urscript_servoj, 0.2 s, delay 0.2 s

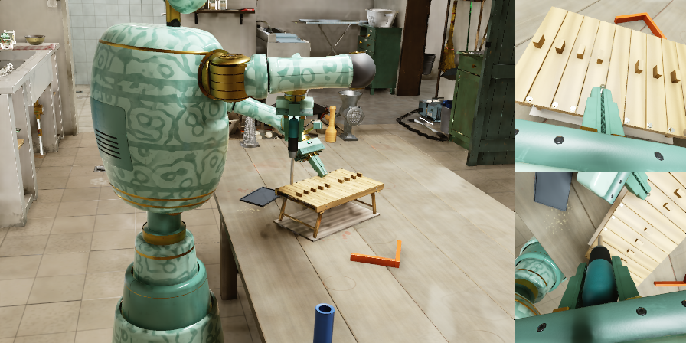R joints 100 38 -100 120 -121 99 6, 387 -136 1030, 1 -1 -100, 71 -71 1, 31. L joints 68 -2 -91 48 -74 45 -78, 513 -156 890, 0 -77 -64, -100 0 0, 2. Torso joints 382. Base. Camera -816 -1275 1507, 64 69 -34, 74 -67 2
servoj([1.7397, 0.6662, -1.7475, 2.0925, -2.1161, 1.7235, 0.1113]) # right
rq_move(183) # right
servoj([1.1900, -0.0275, -1.5928, 0.8368, -1.2938, 0.7844, -1.3611]) # left
rq_move(250) # left
set_torso([0.382])
set_base([0.000, 0.000, 0.0000])

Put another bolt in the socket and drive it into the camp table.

servoj([1.7362, 0.6700, -1.7463, 2.0943, -2.1143, 1.7196, 0.1117]) # right
rq_move(255) # right
servoj([1.1894, -0.0334, -1.5945, 0.8262, -1.2942, 0.7883, -1.3638]) # left
rq_move(247) # left
set_base([0.000, 0.000, -0.0001])
